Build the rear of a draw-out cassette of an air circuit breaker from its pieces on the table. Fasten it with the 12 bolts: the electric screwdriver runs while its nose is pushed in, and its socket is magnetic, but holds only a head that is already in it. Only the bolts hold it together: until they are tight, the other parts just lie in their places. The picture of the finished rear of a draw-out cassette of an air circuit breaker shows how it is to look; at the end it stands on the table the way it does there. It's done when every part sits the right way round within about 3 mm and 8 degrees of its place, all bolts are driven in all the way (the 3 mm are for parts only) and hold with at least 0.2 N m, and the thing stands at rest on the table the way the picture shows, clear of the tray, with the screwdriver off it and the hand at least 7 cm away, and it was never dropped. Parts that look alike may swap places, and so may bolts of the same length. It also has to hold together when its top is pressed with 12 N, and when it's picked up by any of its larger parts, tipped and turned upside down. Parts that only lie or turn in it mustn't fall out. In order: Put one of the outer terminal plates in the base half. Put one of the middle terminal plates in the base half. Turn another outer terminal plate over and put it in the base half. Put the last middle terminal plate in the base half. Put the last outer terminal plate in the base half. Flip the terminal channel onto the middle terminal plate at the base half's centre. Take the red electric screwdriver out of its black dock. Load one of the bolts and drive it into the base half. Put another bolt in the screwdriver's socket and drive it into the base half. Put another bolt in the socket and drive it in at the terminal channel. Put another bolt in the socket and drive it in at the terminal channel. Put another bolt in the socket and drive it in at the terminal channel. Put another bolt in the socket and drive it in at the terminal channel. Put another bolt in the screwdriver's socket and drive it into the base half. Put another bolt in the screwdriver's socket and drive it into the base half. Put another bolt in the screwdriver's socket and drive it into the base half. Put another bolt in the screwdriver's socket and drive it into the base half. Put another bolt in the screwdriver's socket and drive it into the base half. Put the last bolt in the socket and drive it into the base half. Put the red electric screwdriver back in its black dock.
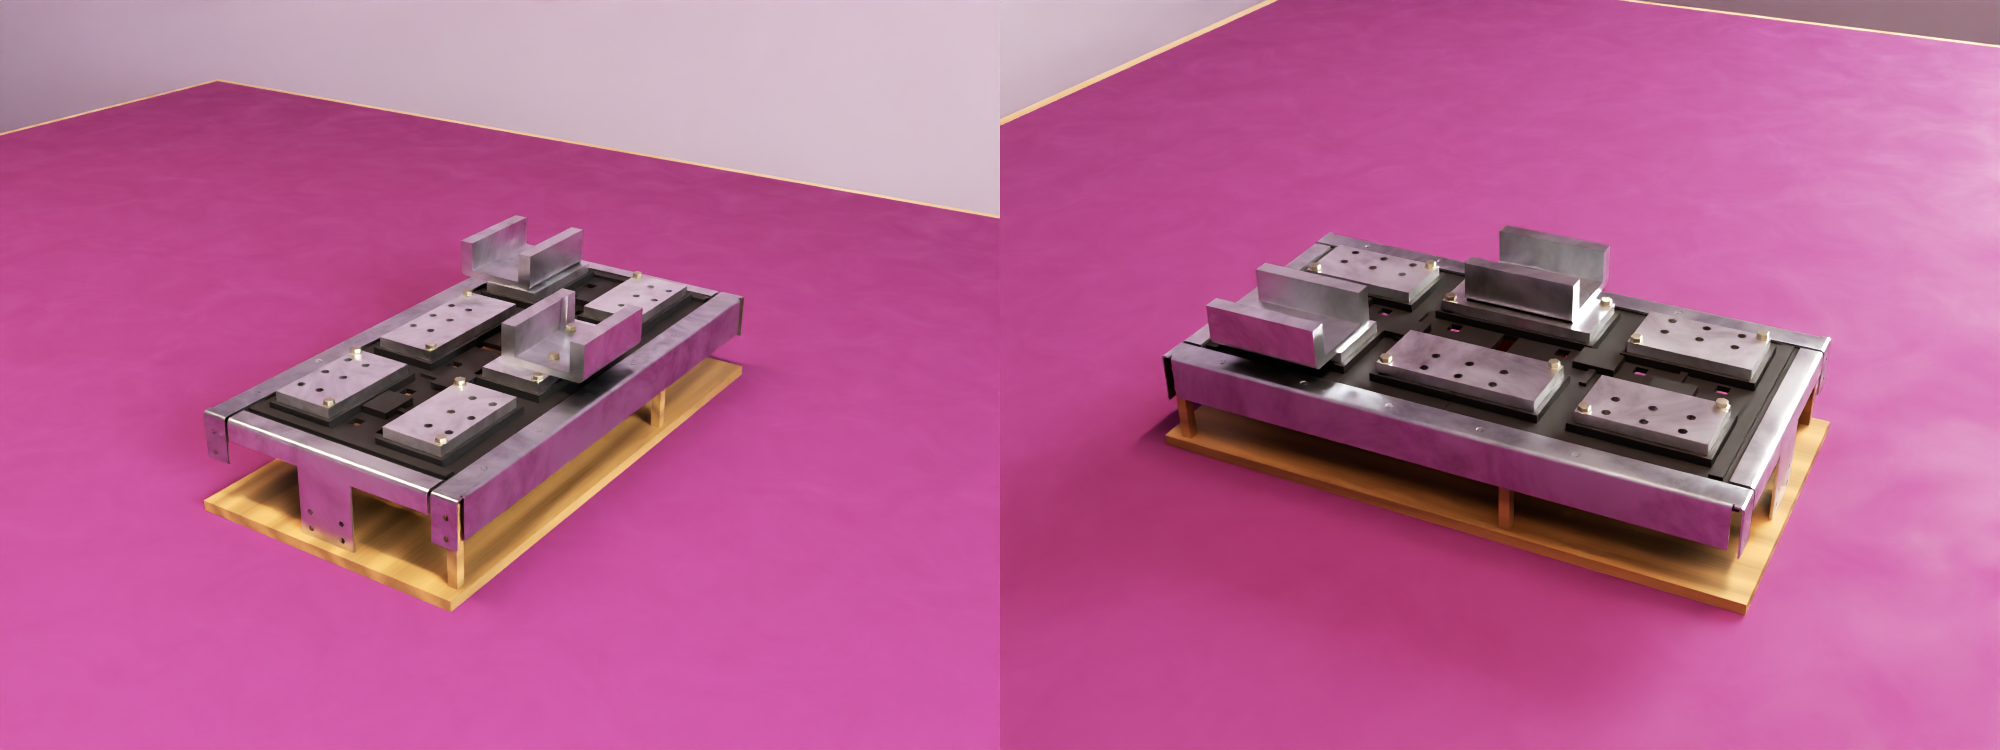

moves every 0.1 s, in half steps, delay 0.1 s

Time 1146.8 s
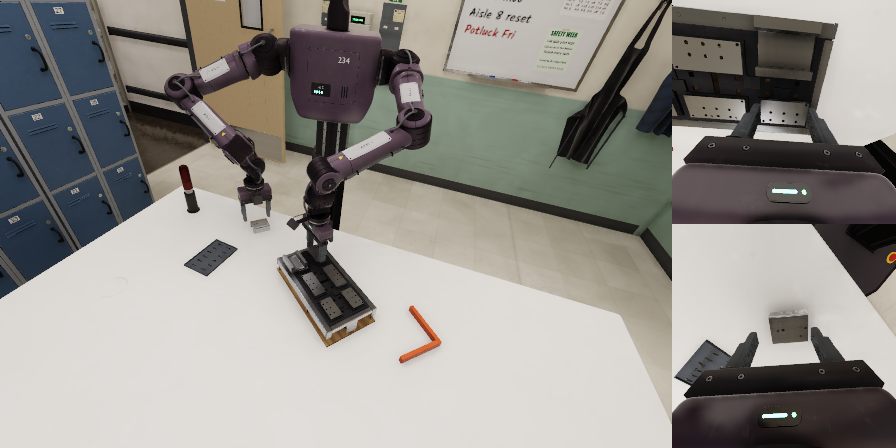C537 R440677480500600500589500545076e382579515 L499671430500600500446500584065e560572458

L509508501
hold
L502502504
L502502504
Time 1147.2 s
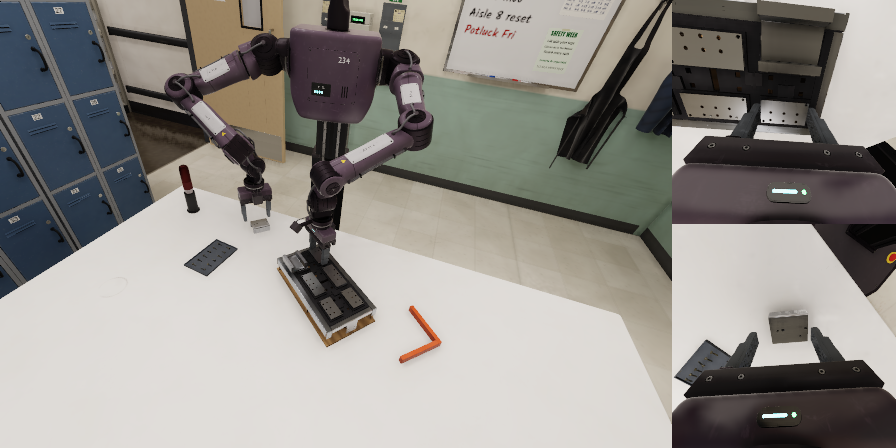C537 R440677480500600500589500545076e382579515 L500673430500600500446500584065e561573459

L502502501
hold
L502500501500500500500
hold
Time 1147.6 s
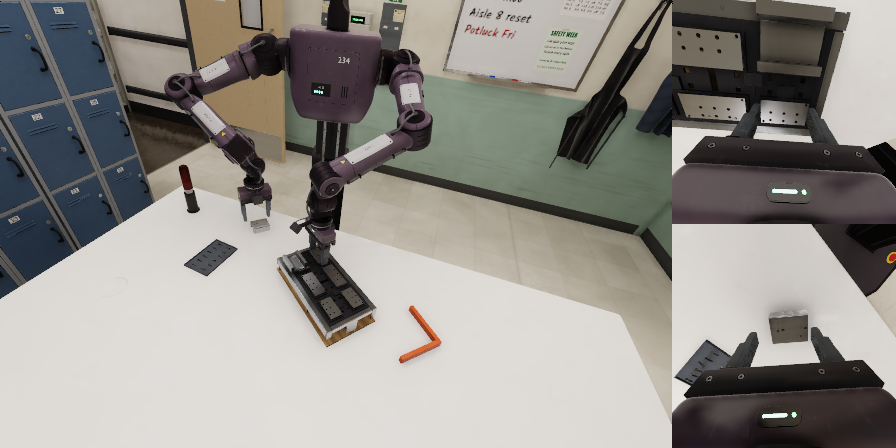C537 R440677480500600500589500545076e381578515 L500674430500600500446500584065e561573459

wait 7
L503500502500500500514
L503500502500500500510
hold
hold
hold
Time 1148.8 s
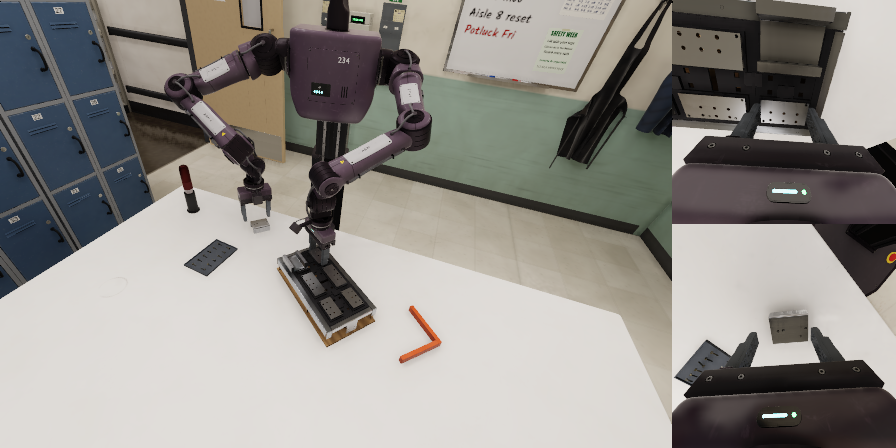C537 R440677480500600500589500545076e382579515 L500674430501600500446501584065e561573459

L501500503
hold
hold
hold
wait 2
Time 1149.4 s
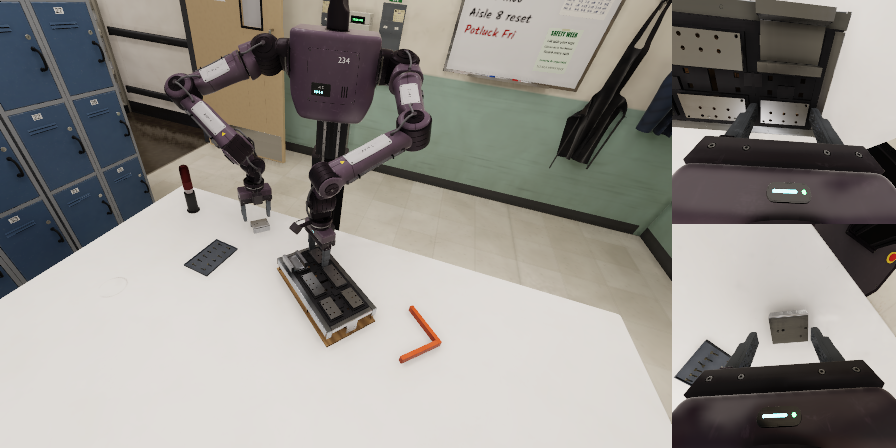C537 R440677480500600500589500545076e381579515 L500674430501600500446500584075e561574459

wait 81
R503500502
R511512502 L502484504
R517526500498500499500 L503466502
R513530499 L504454501
R507528500 L502452501
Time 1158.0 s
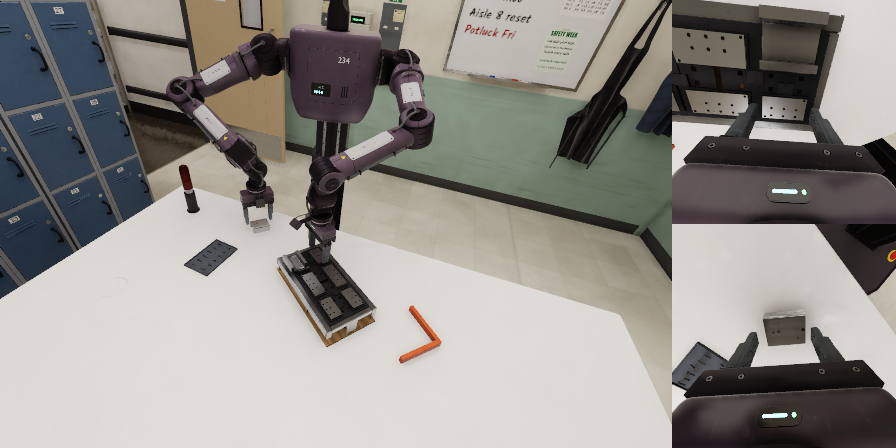C537 R443681479500600500589500545076e383581514 L501669430501600500446500584075e562572458

R503522502 L501460503
R501516503 L501472503
R501508503 L502486501
hold
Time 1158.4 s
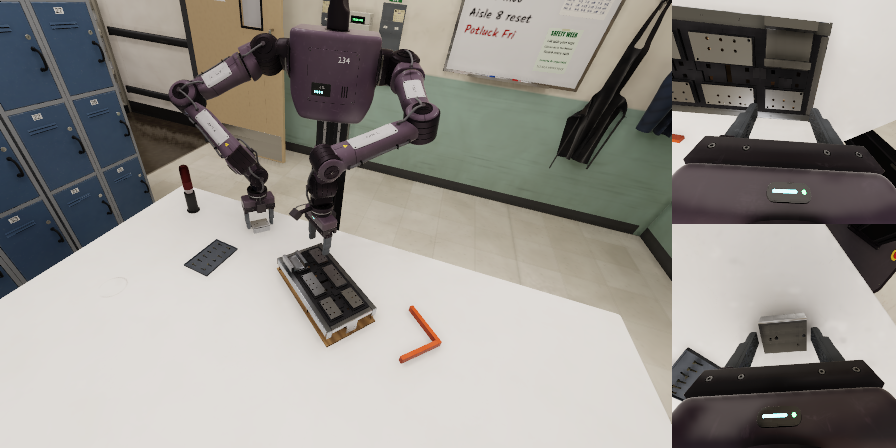C537 R443686480500600499589500545076e384583514 L500662430501600500446500584075e564568457

hold
R502498501500500500460
R502498501500500500460
R502498501500500500460
hold
R502500501499500502460
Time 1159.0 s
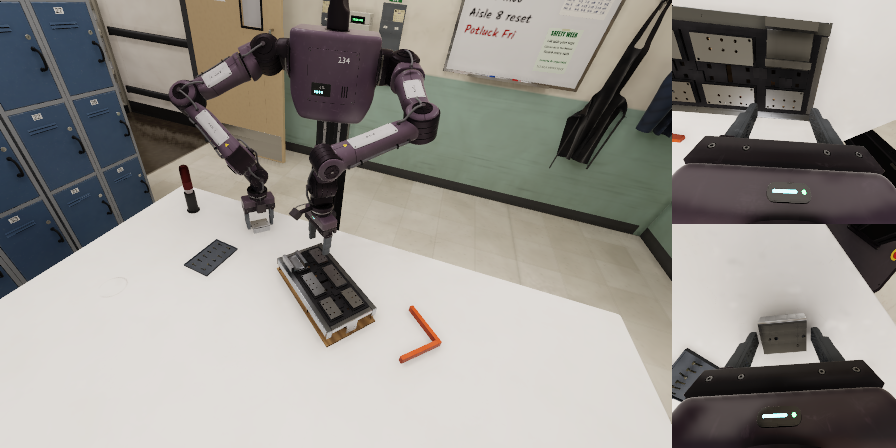C537 R443686480501600500589500545071e384583514 L500662430501600500446500584075e564568457

R502500501499500502490
R502500501500500500490
R502500501500500500490
hold
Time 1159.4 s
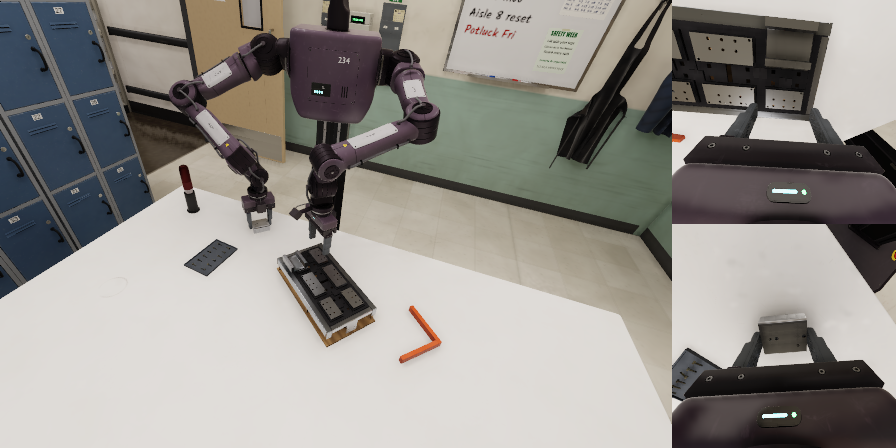C537 R443686479500600499589500545062e384583514 L500662430501600500446500584075e564568457

hold
L503498502
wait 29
R501496503 L502498504501498503492
R502482501 L504492508500492510500
R504466501498500499500 L507488512502484518500
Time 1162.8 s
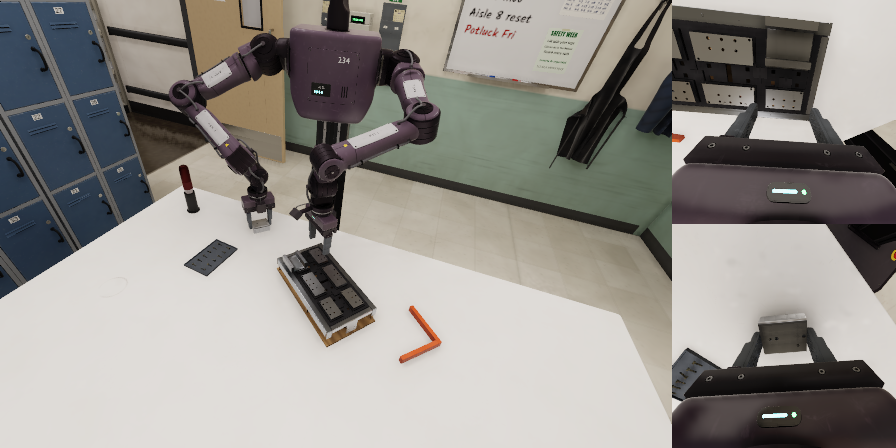C537 R443686480500600499589500545062e384583514 L500662430500600500445500584075e564568457

R507450500499498497500 L509484516505476525500
R515440496500496490500 L511478520507472532500
R538438487498490472500 L513472523510466538500
R559436477494486455500 L514470526514462543500
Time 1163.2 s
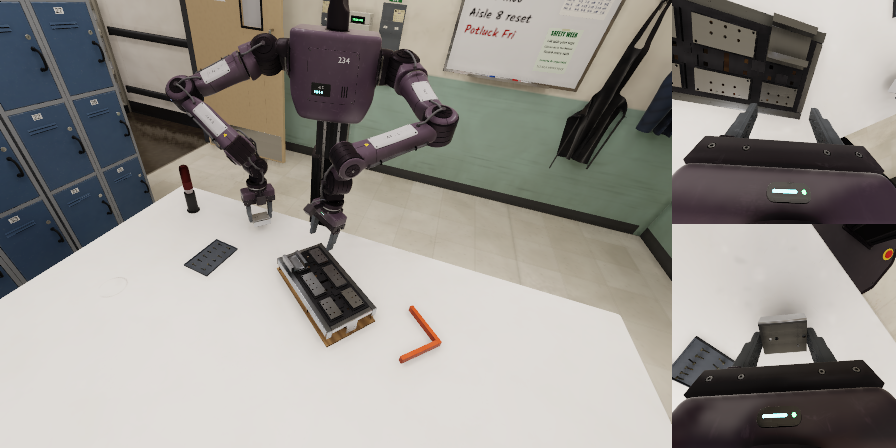C537 R444676479504600499588497546062e382579515 L502658433482598502433486573075e580570461

R572436472492484444500 L514466526517462546500
R577438468488482439500e485472521 L514466526521462544500
R579436467484482438500 L514466526524464543500
R577434465484482438500 L514466526527468545500
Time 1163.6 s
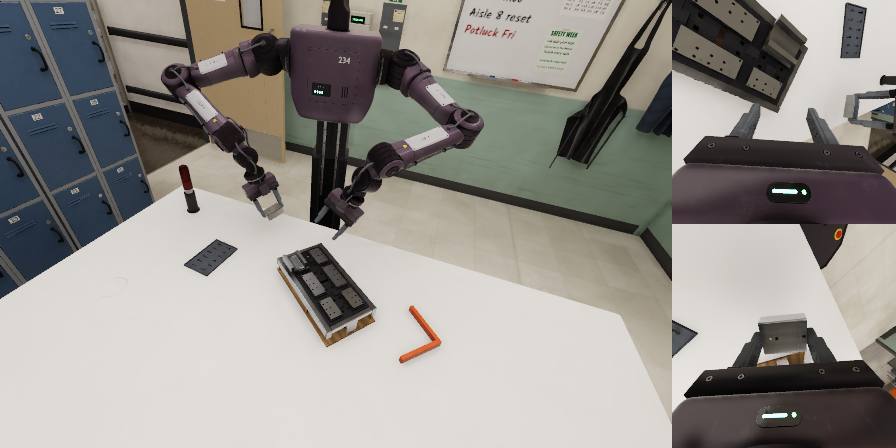C537 R459662473543590496575467558062e377572521 L505651438450586504425454547067e602574473

R576434467482484437500 L516464526530470545500
R576434470480488438500 L516462526533472544500
R575430469480490438500 L515462527536474544500
R572430469479490439500 L515462527538476543500
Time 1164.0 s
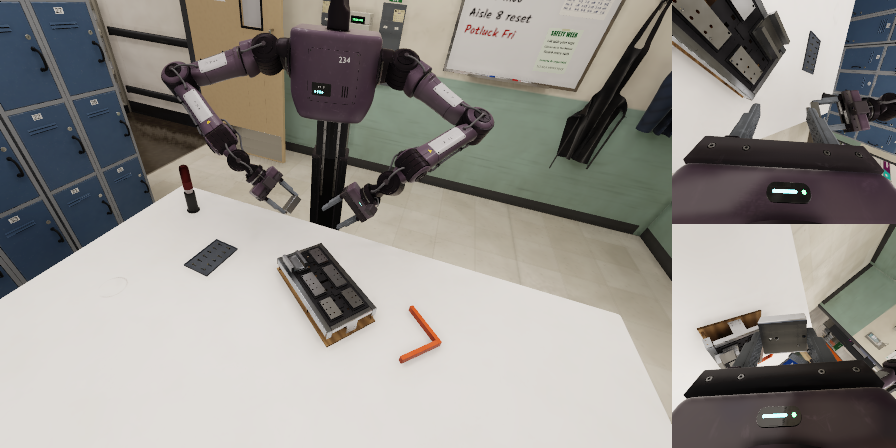C537 R476648465579560493546447571062e377573523 L508643443423564506438423516067e615576488

R565434472478492444500 L518462527540480544500
R557440473480496448500 L519464525542484545500
R546450478483498457500 L519462525543488544500
R535462485488498468500 L516462526542492541500
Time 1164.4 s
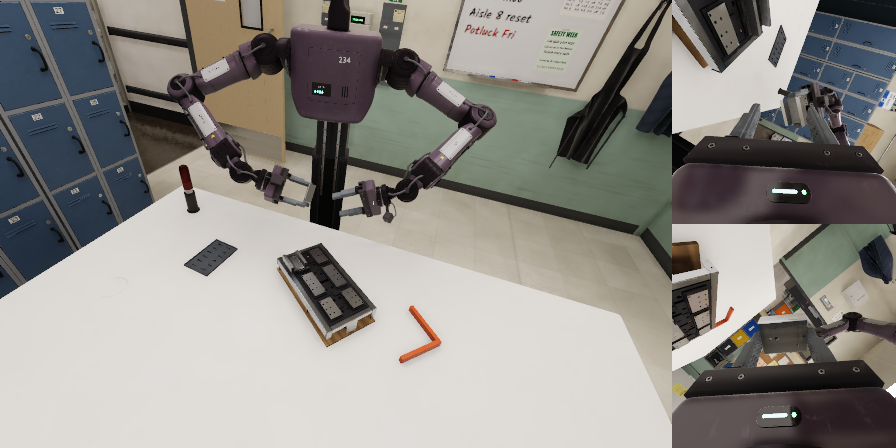C537 R491633458598520493517446582062e381581520 L512635449406533507467408481067e622577500

R523474491491500477500 L502466526539494539500
R513484495495500487500 L483472522532496531500
R506490499497500493500 L465484515519498518500
L458494508
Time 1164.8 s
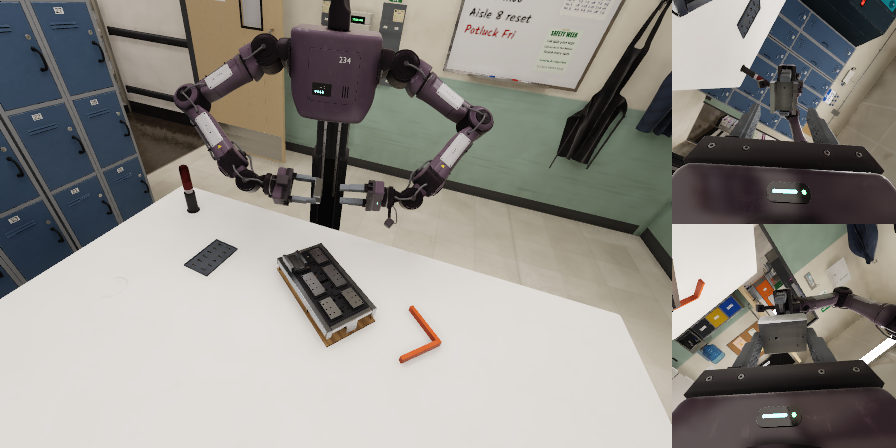C537 R497627456600501493507449586062e385587518 L513627454400503507494412453067e623581506

L465498505
L479500503
L491500503
hold
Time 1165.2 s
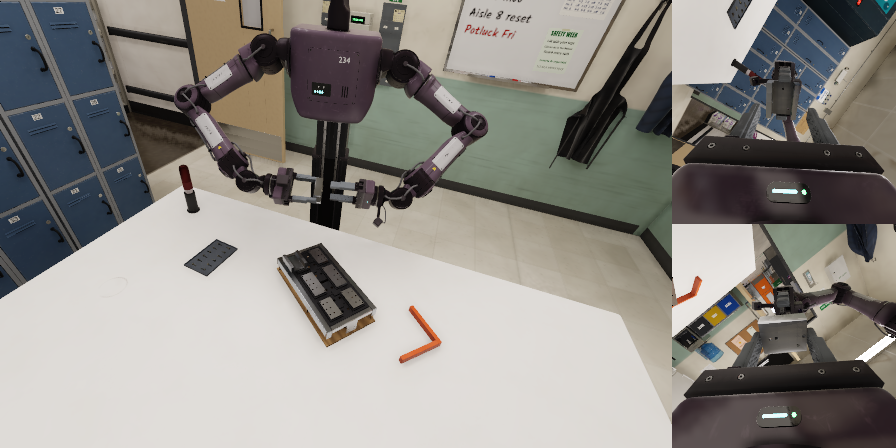C537 R497627455600500492506450586062e385588518 L506627455400500507496413450067e620585505

hold
hold
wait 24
L496500502
L486502503501500503500
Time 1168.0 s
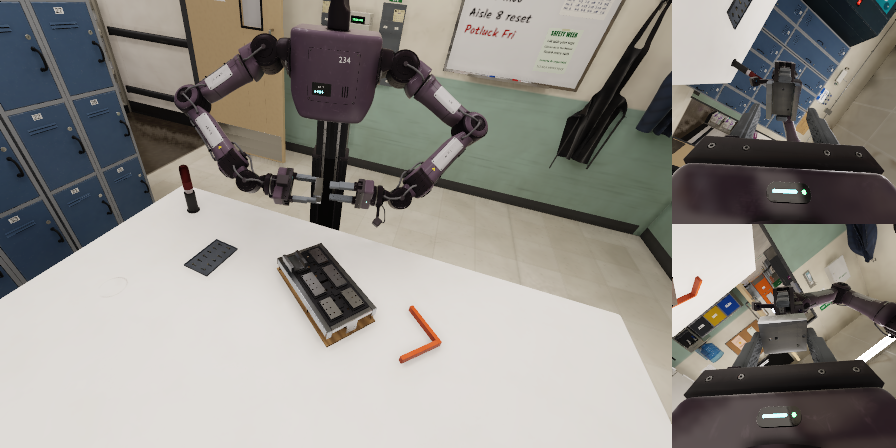C537 R497627455600500493507450586062e385588518 L506627455400501507496413450067e620585505

L476502503
L472502505
L472502505e487510484
Re500496493 L475500505
